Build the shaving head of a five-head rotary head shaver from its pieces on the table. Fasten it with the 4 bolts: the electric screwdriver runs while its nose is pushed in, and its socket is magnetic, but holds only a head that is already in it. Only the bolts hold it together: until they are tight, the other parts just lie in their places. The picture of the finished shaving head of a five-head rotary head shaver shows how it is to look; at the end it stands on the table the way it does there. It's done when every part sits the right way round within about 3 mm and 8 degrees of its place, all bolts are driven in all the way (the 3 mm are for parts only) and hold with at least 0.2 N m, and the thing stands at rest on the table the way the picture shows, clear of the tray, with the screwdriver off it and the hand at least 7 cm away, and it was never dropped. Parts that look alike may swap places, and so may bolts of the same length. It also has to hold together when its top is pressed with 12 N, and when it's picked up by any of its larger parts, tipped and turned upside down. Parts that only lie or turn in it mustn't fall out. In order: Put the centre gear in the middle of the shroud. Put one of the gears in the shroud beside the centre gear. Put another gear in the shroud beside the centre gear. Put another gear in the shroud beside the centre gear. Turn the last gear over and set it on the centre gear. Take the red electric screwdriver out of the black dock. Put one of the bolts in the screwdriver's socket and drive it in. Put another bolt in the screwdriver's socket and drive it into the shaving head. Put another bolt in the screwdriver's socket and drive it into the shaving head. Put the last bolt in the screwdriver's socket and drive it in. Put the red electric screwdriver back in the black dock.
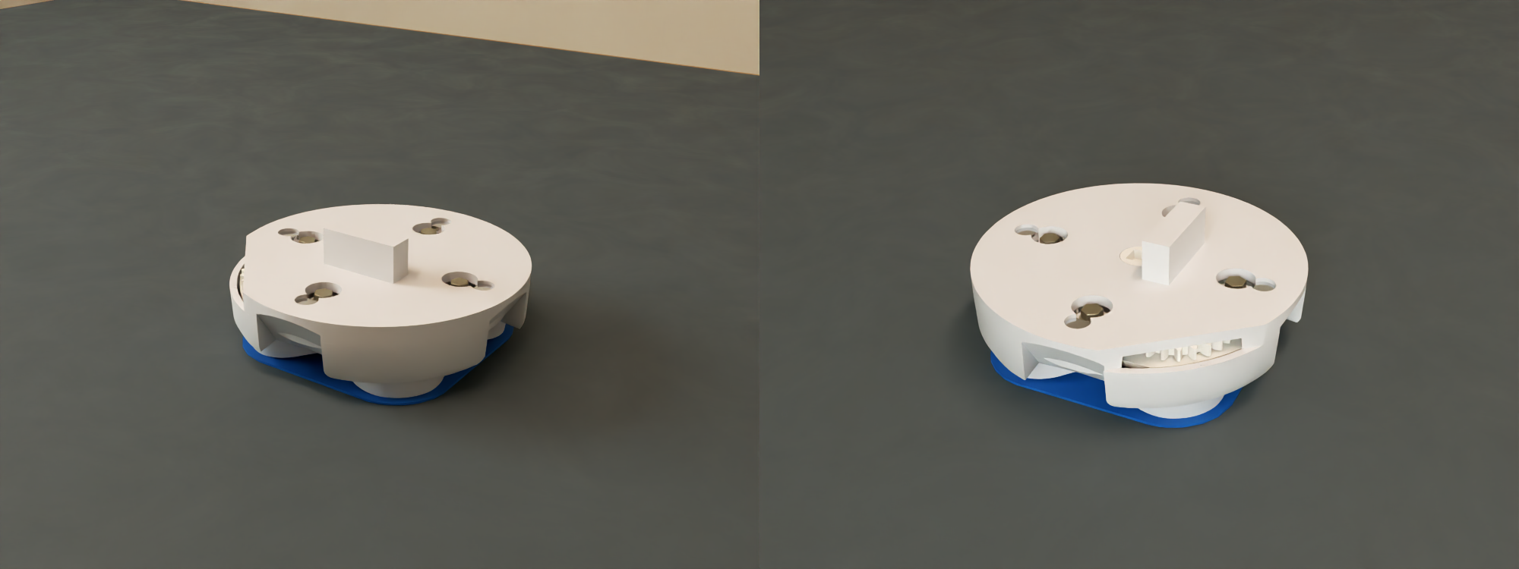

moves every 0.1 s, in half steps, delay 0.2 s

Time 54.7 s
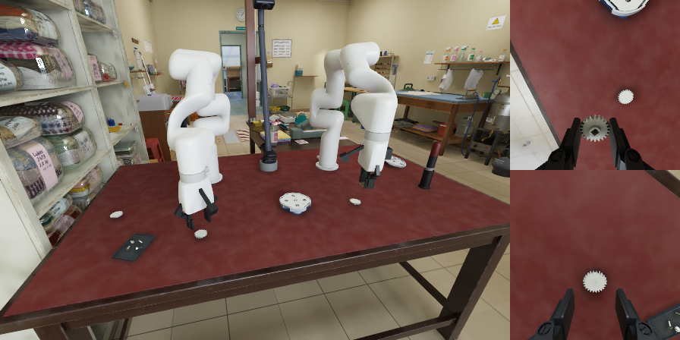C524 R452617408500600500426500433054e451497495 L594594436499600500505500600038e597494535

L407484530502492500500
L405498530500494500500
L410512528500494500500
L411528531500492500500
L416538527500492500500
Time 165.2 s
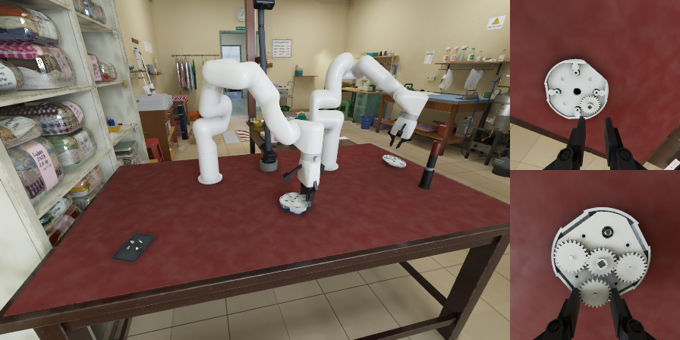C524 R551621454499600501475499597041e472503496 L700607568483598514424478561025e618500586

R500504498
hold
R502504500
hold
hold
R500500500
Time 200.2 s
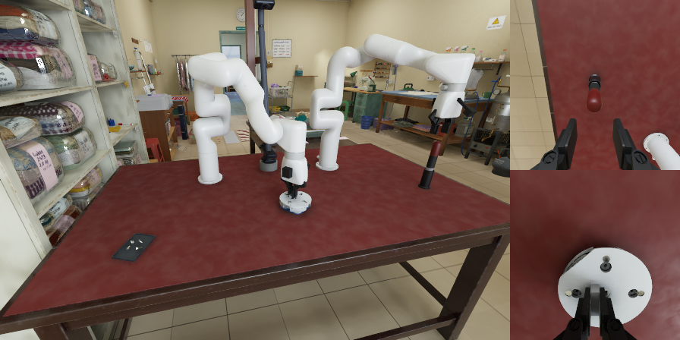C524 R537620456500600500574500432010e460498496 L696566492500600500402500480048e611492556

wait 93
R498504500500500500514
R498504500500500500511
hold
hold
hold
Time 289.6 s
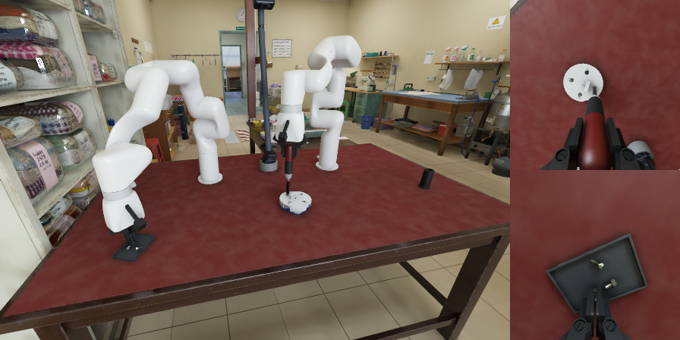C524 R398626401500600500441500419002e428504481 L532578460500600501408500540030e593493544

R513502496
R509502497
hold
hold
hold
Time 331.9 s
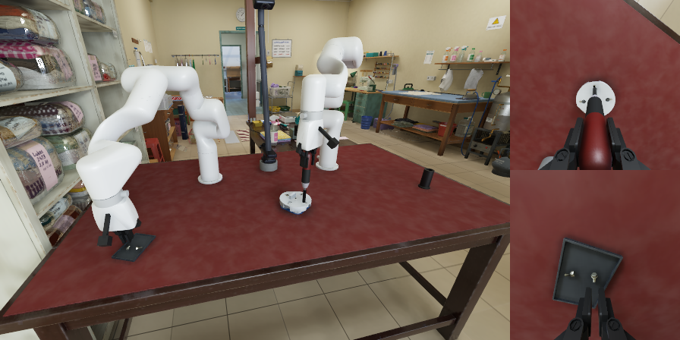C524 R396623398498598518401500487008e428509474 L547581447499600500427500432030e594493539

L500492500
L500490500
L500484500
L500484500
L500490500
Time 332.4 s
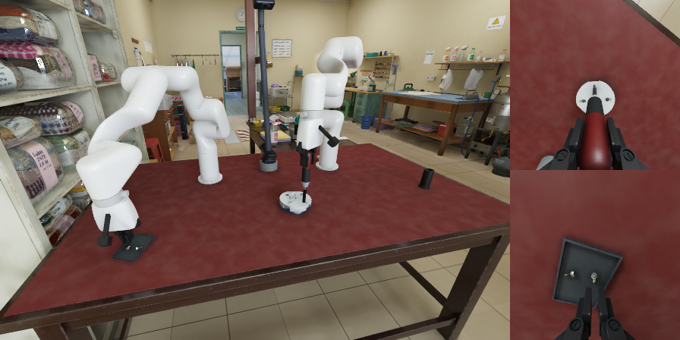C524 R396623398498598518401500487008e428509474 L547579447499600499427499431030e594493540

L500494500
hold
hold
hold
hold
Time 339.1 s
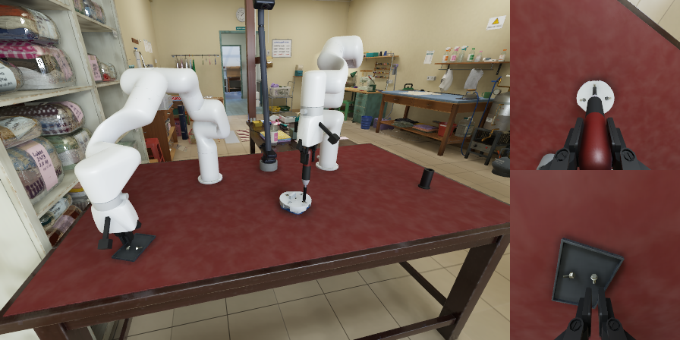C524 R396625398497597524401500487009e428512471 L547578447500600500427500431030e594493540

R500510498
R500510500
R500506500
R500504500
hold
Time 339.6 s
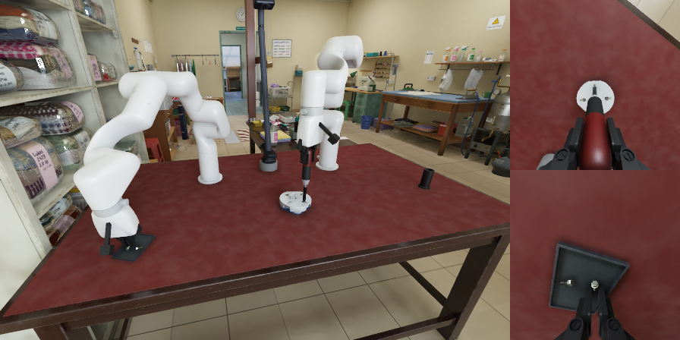C524 R396627398497597526401500487008e428514469 L547578447500600500427500431030e594493540

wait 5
R500502500
R500504500
R500504502500500500492
R500504500
hold
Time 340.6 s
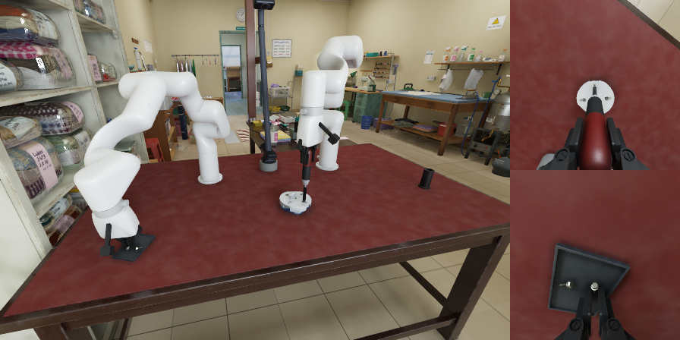C524 R396628398497597525401500487008e428514469 L547578447500600500427500431030e594493540

R502498500
hold
R500506500
hold
R500508502
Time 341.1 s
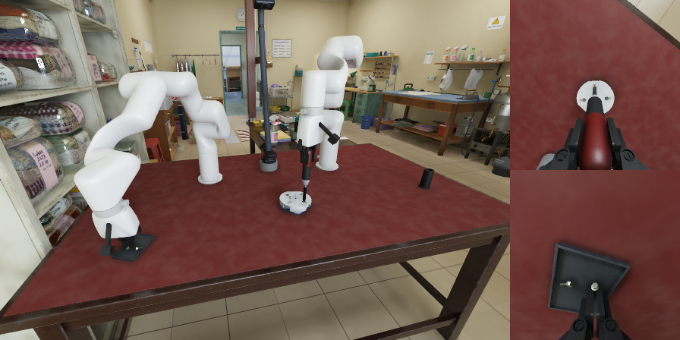C524 R396628398497597526401500487003e428514469 L547578447500600500427500431030e594493540

R500506502
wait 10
R500504502 L500496500
R500498502 L500492500
R502488500500500498500 L498484498500504500500
R510476502501498492500 L491478496500512500500
R522462504501494482500 L477472492500524500500
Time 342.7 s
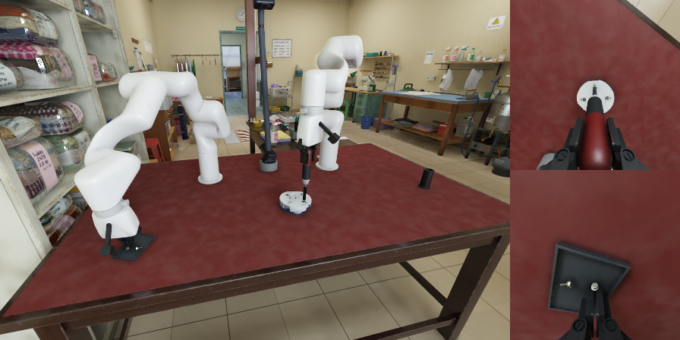C524 R397626398498597526401502486003e428514469 L547576446499600500426499433030e594493540

R538458513500488467500 L462470485500538500500
R559452521497482449500 L449470479500556500500
R577454524495478436500 L440476473500570500500
R589458526490476429500 L430476471500578500500
R595462527487478426500 L430476469500578500500
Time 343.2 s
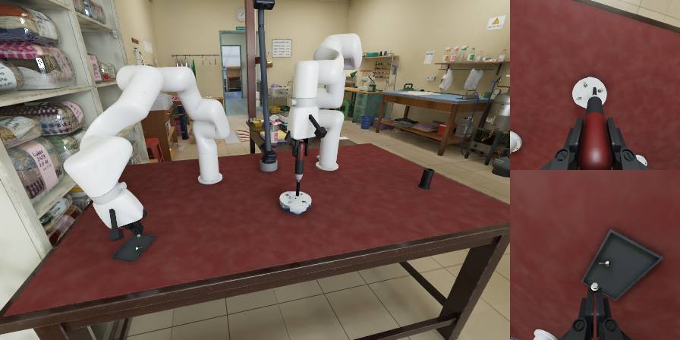C524 R409615402528593526410535473003e423509476 L536569442499600500405500470030e590496533

R593464527481480425500 L432478471500576500500
R592468529477482427500 L440482475500566500500
R594470531472484430500 L451484481500550502500
R600474532469484437500 L468490484500536502500
R600480532466484453500 L483494491500520500500
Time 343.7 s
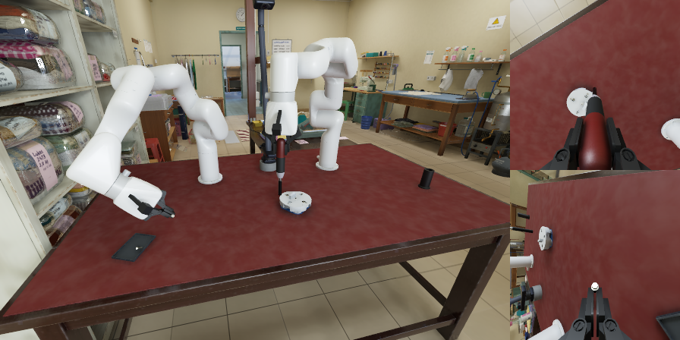C524 R434606410575562522455573448003e416508480 L519564435500600501406500534030e581503520

R598488532463482469500
R596494532461482481500
R592502533461482489500 L500498498498500502500
R594506533461480491500
R592512533461478493500 L500498500500500500500
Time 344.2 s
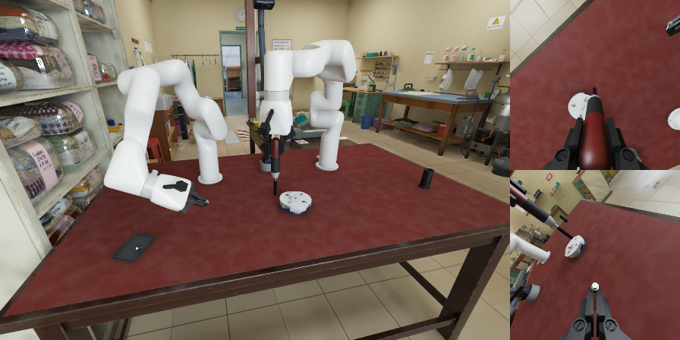C524 R463603420587546518489555417003e420504485 L516564433500600500409500542030e580505519

R592518533461480493500
R590522530461480493500
R588526528461480493500
R587528526463482493500
R585530525465484492500
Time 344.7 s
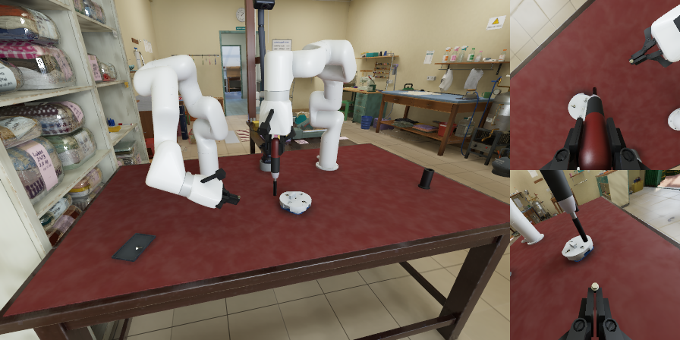C524 R486608427587546519509524403003e427501487 L516564433500600501409500542030e580505519

R577524522470486495500
R567516520480490496500
R554510516488496498500
R541506511
R525500507
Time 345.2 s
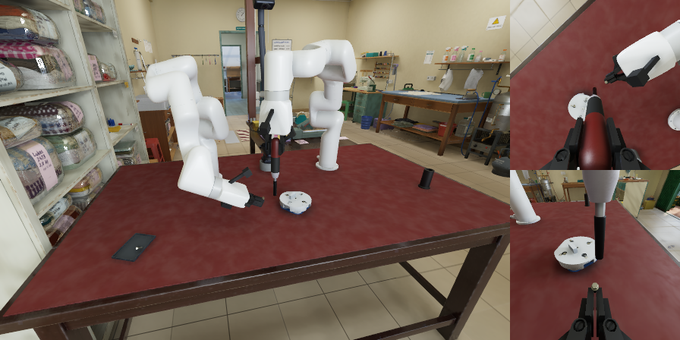C524 R505614434587545519521501402003e430503483 L516564433500600501409500542030e580505519

R512500502
R506500501
hold
R500498500
hold
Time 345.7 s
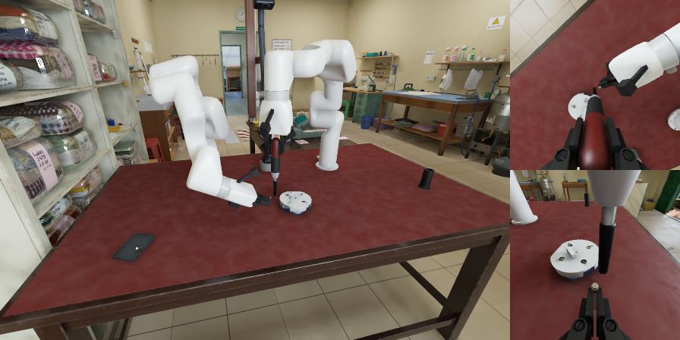C524 R509614435587545518520500402003e431503483 L516564433500600501409500542030e580505519

hold
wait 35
L496498501
L491500503
L489502504
L491502504
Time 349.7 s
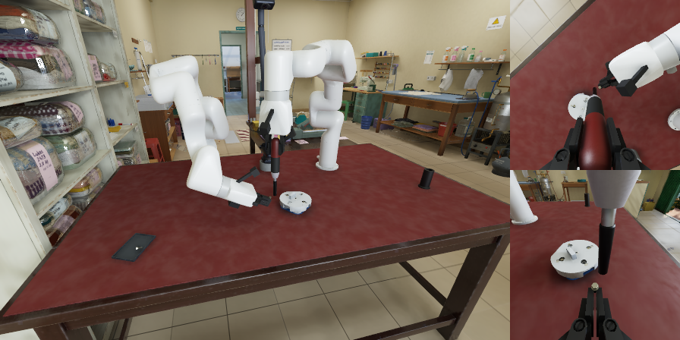C524 R509614435587545518520500402003e431502483 L516564433500600501409500542030e580505518

L493500503
L493500505
L491502504
L491504503
L496504501
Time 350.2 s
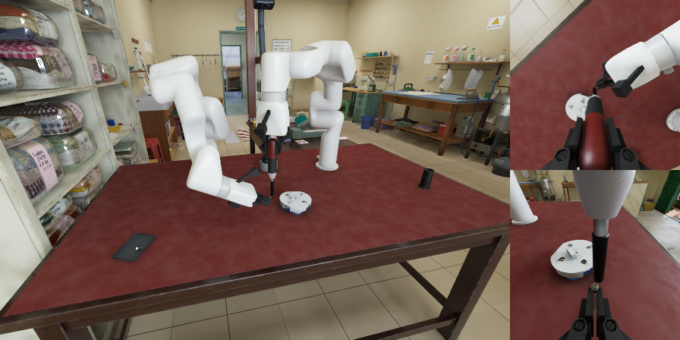C524 R509614435587545518520500402003e431502483 L513565435500600501409500542030e579505519

hold
hold
L500500500
hold
hold
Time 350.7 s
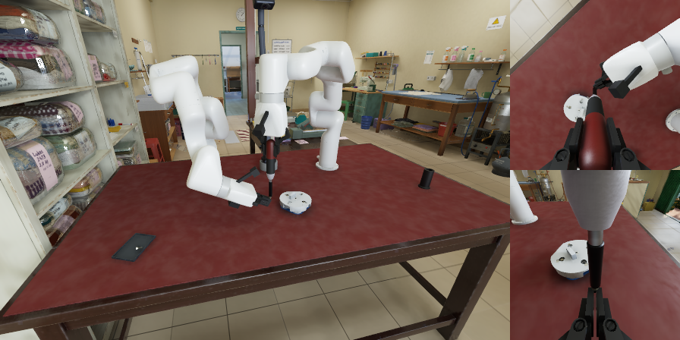C524 R509614435587545518520500402003e431502483 L512566435500600501409500542030e579505518

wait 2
L498498500
L498500500500498500500
L500502500500484500500
L500504500500470500500
L500504500500464500500
L500504500500462500500
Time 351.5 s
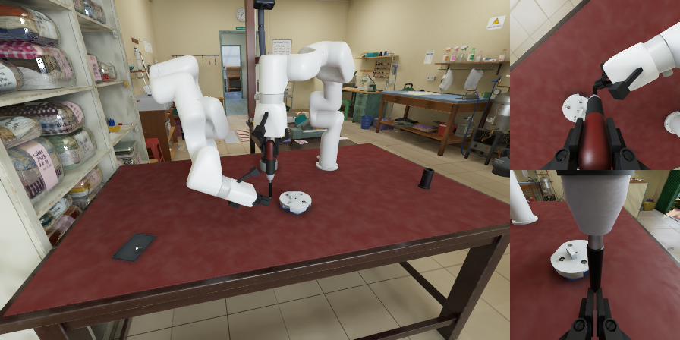C524 R509614435587545518520500402003e431502483 L512566435500600501406499535030e578505518

L500502500500464500500
L500502500498464500500
L500498500498462500500
L500498500500462500500
L502500498500462500500
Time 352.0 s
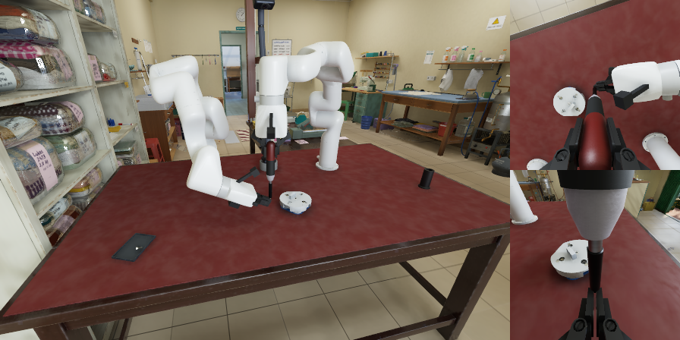C524 R509614435587545518520500402003e431502483 L512567435500600500400500496030e578505519

L502500500500462500500
L500502500500464500500
L500502500500464500500
L500502500500464500500
L500502502498462500500
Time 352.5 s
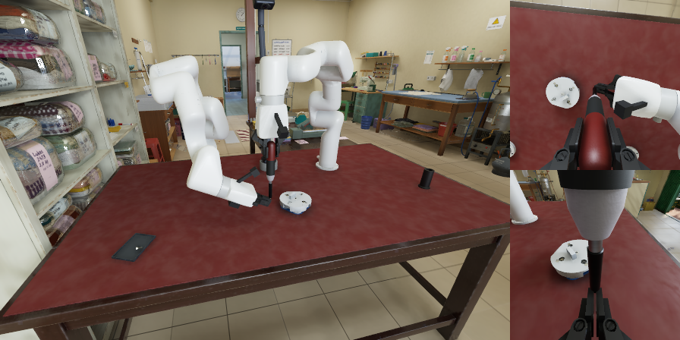C524 R509614435587546518520500402003e431502483 L513567435499600501407500464030e577505520

L500502500500462500500
L502500500500464500500
L502502500500464500500
L500502502500468500500
L500502500500492500500
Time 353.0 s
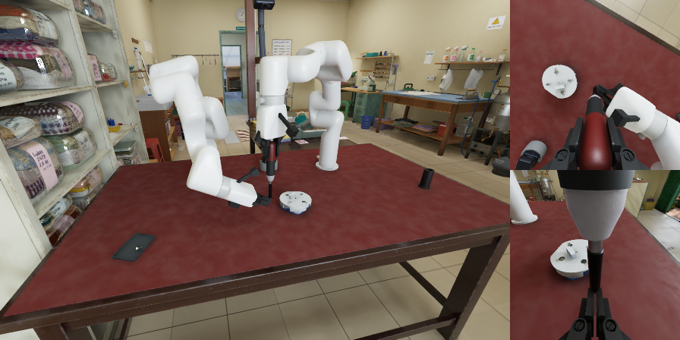C524 R509614435587546518520500402003e432502483 L513567435499600500425499434030e577505521

L500502500500516500500
L500500500500518500500
hold
hold
hold
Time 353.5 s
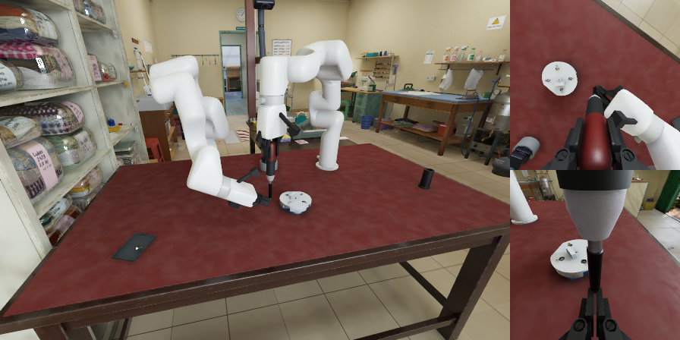C524 R509614435587546518520500402003e431502483 L513567435499600500426499433030e577505521

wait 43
R500498500500498500514
R500498500500498500506
hold
hold
hold
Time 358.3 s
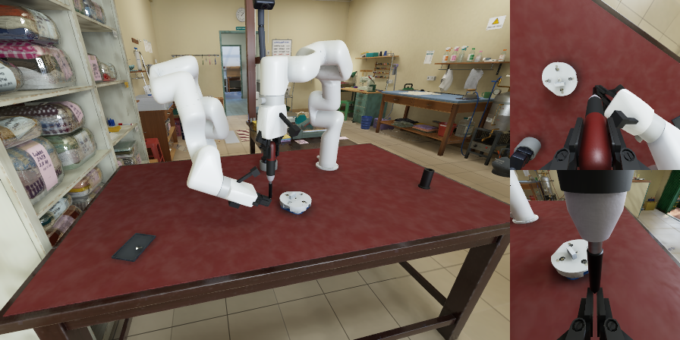C524 R509614435587546519521500402012e432502483 L513568435499600500426500433030e577505521

R498502500
R496502499
R488504498 L500492500
R478506496500502500500 L504488503
R461506491506504501500 L517488509
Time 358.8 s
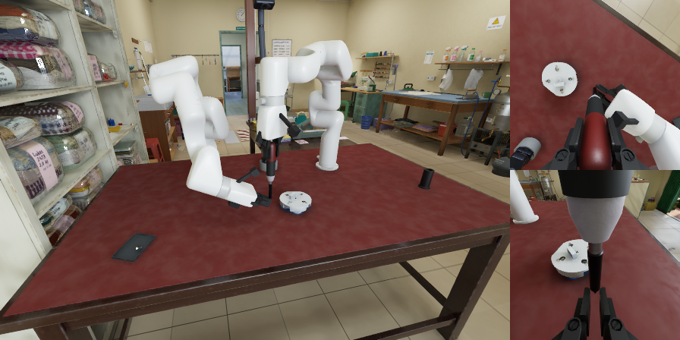C524 R508614435587546519521500402012e431503483 L513568435499600500426500433030e577505521

R450502487512506502500 L533494518
R435492476526514505500 L554502528
R430478473543522508503 L567508534
R421470465555528512500 L569516535
R419466463563532513500 L559522531
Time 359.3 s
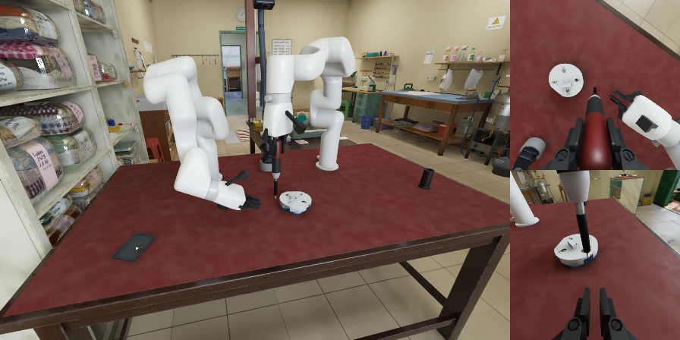C524 R496614431587545518512515402012e428502484 L521567440499600500426499433030e584498529

R417468465567534512497 L539524521
R415472466569534512500 L520520512
R415478466569534512500 L509514506
R413480464569536514500 L504508501
R411486464568536516500
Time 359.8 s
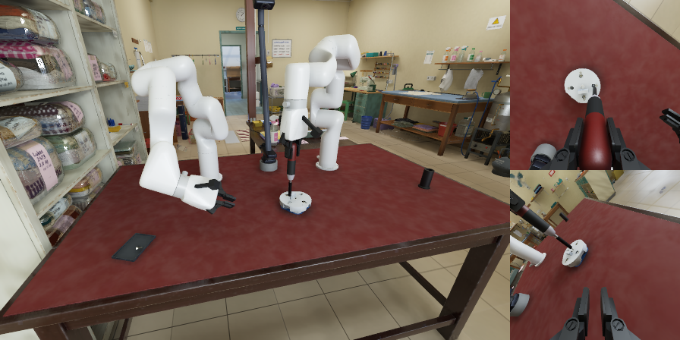C524 R473606421587546518479568430011e424503485 L533573446499600500426499433030e589495536

R411492462565536520500
R409500463561540533500
R408508467557542547500
R405514465551548558500
R407524465545554567500
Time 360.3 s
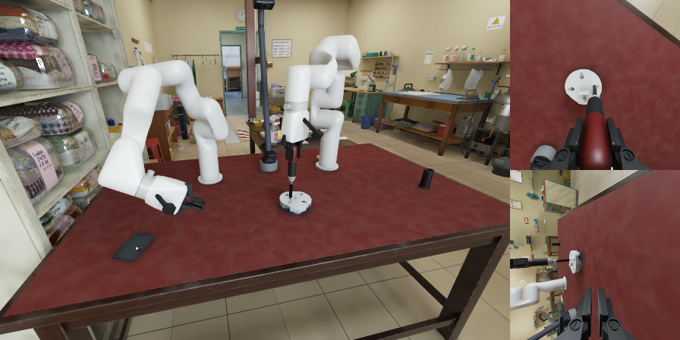C524 R446604409579559516440580500009e421505483 L533574446499600500426499433030e589495536

R409524461538560572500
R409526463530562570500
R405532465522568571500
R415536466512568567500
R430540469504562558500
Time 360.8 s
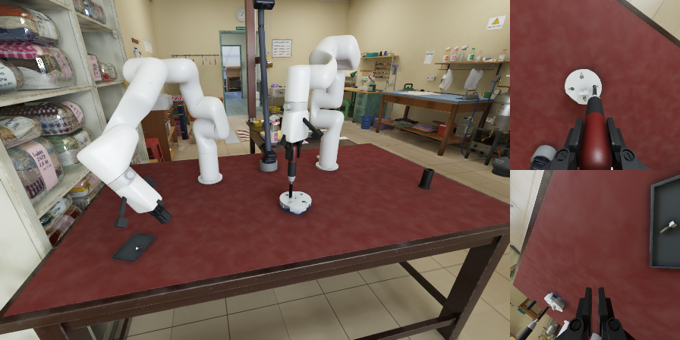C524 R422610400541591509423529557008e428503483 L533574446499600500426499433030e589495536

R446542474498550546500
R464540483496536532500
R481532491496520520500
R492522499498508510500
R502512502
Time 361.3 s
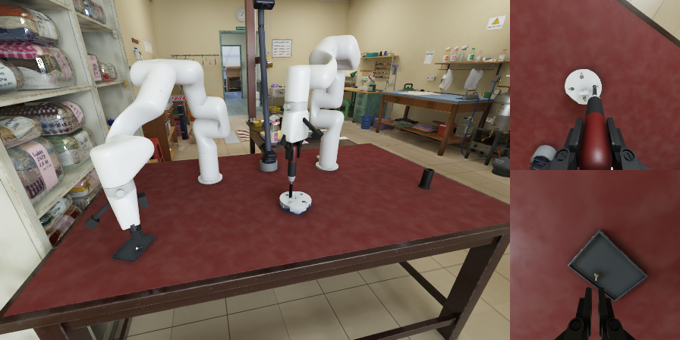C524 R406620394503600501453501588008e433505479 L533574446499600500426499433030e589495536

hold
hold
hold
hold
hold
